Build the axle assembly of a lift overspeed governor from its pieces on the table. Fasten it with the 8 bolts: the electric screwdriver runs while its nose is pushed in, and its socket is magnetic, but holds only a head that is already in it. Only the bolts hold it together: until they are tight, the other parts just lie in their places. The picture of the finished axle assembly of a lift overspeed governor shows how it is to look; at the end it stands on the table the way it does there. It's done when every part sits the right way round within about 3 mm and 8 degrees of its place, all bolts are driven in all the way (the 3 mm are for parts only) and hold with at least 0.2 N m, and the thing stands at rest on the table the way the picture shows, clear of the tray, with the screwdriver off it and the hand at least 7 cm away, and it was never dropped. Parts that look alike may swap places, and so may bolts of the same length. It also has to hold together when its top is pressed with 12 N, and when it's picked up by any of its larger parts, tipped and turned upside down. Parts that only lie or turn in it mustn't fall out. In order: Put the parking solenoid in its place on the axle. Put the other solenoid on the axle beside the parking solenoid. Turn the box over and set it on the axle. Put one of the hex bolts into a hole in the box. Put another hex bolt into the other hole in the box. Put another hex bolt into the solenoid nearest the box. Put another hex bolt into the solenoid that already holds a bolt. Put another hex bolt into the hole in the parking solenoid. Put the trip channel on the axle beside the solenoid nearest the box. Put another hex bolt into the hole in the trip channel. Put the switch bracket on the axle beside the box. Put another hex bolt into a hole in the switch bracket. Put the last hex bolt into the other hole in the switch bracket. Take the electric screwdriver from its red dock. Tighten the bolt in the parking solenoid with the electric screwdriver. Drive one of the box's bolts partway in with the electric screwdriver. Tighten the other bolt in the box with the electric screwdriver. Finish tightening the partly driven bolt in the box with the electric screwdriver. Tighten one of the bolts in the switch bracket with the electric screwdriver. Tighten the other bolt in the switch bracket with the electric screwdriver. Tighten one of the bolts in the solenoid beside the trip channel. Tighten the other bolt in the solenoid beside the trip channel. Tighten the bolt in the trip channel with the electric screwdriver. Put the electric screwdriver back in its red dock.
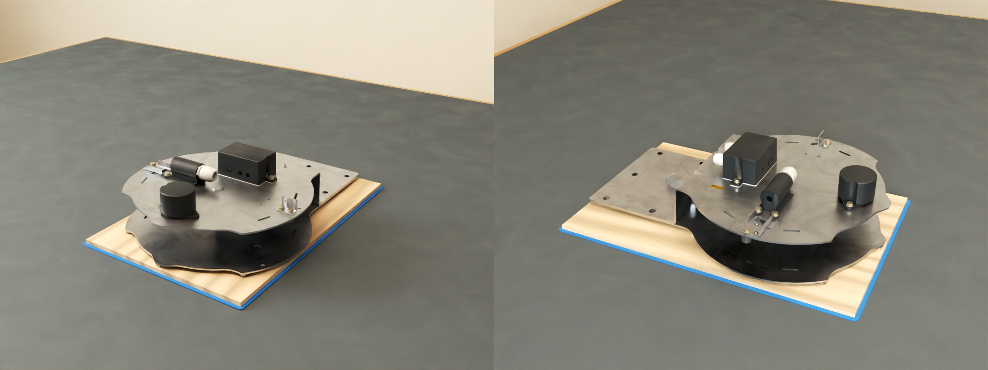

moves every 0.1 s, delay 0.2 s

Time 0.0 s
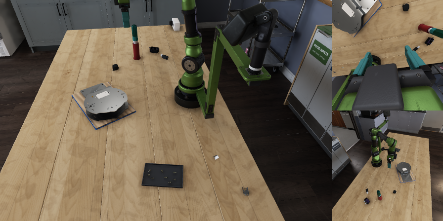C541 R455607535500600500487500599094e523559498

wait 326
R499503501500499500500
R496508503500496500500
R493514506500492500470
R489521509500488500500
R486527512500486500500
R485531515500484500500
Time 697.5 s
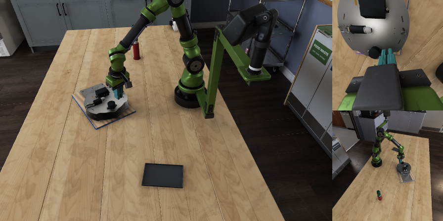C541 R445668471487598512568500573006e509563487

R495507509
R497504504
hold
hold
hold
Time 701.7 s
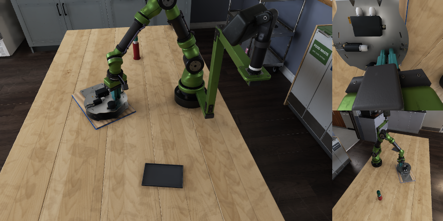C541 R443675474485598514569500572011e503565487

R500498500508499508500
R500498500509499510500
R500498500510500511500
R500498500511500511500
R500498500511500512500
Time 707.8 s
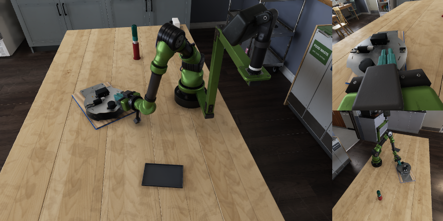C541 R443672474429526566568499573006e508584441

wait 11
R500499500
R500493500e497493509
R500487501500500499500
R501488502501501498500e500488514
R501491502502501497500
R501494504502501496500
R501497505503501493500
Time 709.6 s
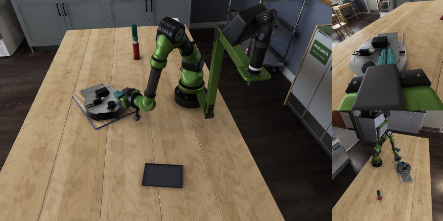C541 R444667474430527567568496573006e508579447

R502498506504501491500
R503498506505502490500
R503499507505502488500
R503499507504501488500
R504499507504501488500
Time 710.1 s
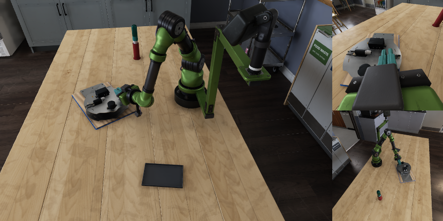C541 R445666477438533571568479570006e508575451

R505500507504501488500
R504500506504501488500
R504500506503500487500
R504500505503500487500
R504499505503500487500
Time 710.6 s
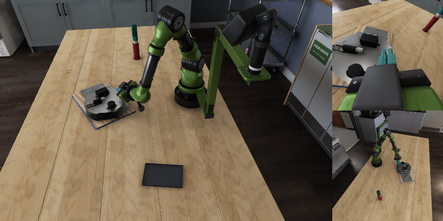C541 R447666481446540574563460567006e508572456

R504500505503500487500
R505501504502499487500
R505501504501499487500
R504501504501499487500
R504502503501498487500
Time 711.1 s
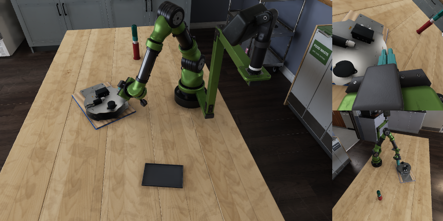C541 R449666483457549576549443565006e508570460

R504502504501498487500
R504501503500497487500
R504501502500497487500
R504502502500497487500
R504502503499497487500
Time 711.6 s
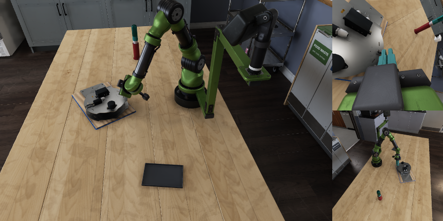C541 R452667485467558575530431566006e507569464

R504502503499496486500
R504502502499496486500
R504502501498496487500
R503501500497495488500
R503501500497494488500
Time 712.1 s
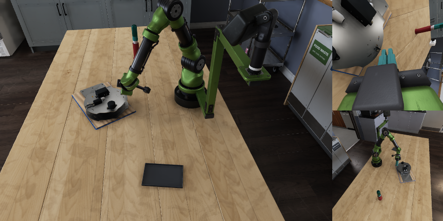C541 R454668486478566572507427568006e507567468

R503502500497494487500
R503502499497494487500
R503500499496494488500
R502499499496493488500
R502500499496492488500
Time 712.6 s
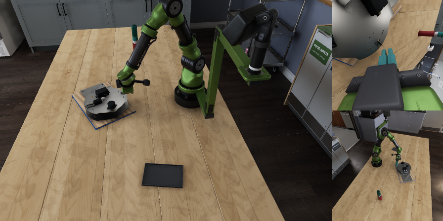C541 R456669486487574566482433572006e507566472

R502500499495492488500
R501500498494492489500
R500499498494491489500
R500499498494491489500
R500499497494490490500
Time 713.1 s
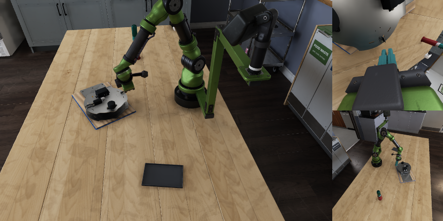C541 R456668485496583556455448573006e507565476

R500499497494489491500
R499499497493489491500
R498498497493489491500
R498498497493489492500
R498498497492488492500
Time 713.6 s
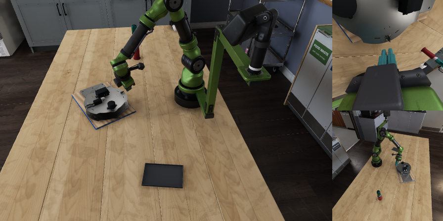C541 R456668484501589546434466567006e508564480

R497498497492487493500
R497498497492487494500
R496498497492486494500
R496499497492486495500
R496499497492486496500
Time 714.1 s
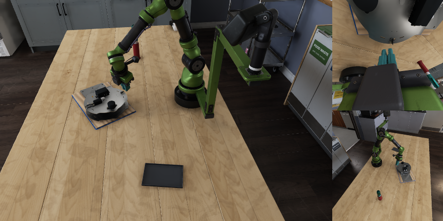C541 R455667482504594534416485553006e509563483

R495499497492485497500
R494499497492484497500
R493500497492484498500
R493500497492485499500
R494501498493485500500
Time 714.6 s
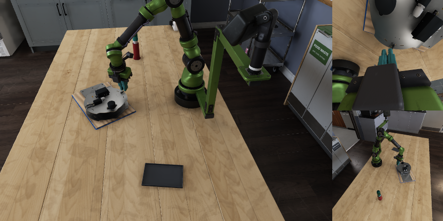C541 R452666480504598520404498527006e509563487

R495502498494487500500
R495502499496490500500
R496503500497492501500
R498505499498495501500
R499503499499498500500
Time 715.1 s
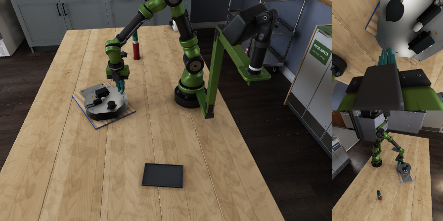C541 R449667480500600509400500502006e509563489

hold
hold
R500500500500500500500
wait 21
R500503500
R500508499
R500512499
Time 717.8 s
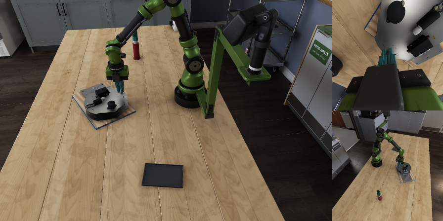C541 R448668479500600508400500500006e508563489

R500512500
R500509501
R500506501
R501504500
R500503500
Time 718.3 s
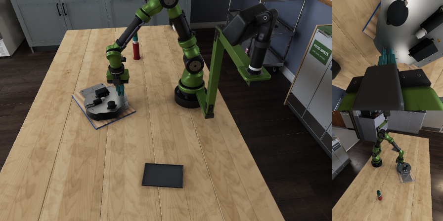C541 R448674479500600508400500500006e504564488

R500503500
hold
hold
hold
hold
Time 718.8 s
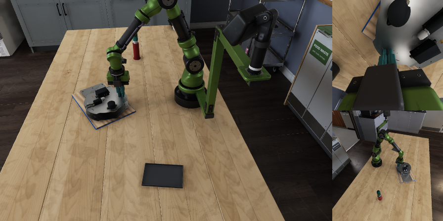C541 R448675479500600508400500500006e504565488

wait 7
R500502500
R500504500
hold
R500502500
hold
R501502499
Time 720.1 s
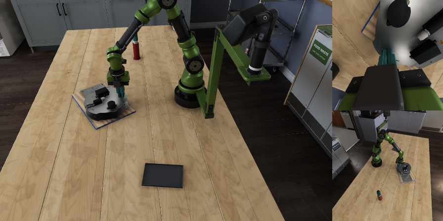C541 R448675479500600508400500500006e503565488

R501502500
hold
R501502501
hold
R500502501
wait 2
R500502500
